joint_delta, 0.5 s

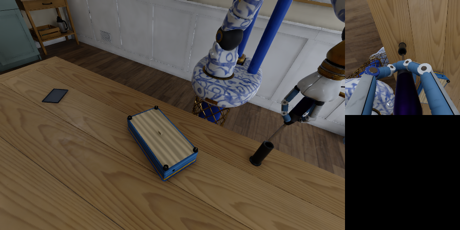R joints -47 17 1 109 0 55 91, 337 310 262, -1 -1 -100, 74 -67 0, 22, tips 0 -15 145, 10 -13 138, 2 25 142. Torso joints 562. Base. Camera 854 129 577, -67 -30 -68, -48 87 9

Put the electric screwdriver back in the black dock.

R506503504561512403491485t500520489i479507492m513467484
